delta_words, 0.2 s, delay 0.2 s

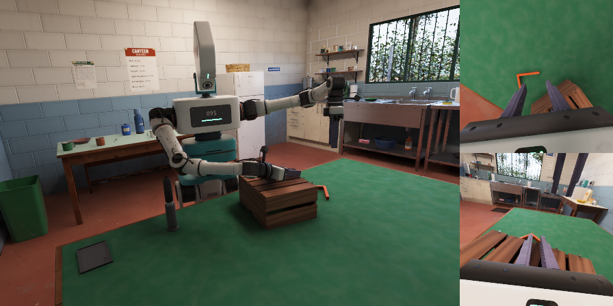R 268 400 1082, 80 28 53, 55 0 -83, 20. L 439 287 1113, 0 100 0, -20 0 -98, 53. Base. Camera 555, -1 26 96, 100 5 0

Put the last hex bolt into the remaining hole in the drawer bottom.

R right 0 cw 1 close 9 L right 0
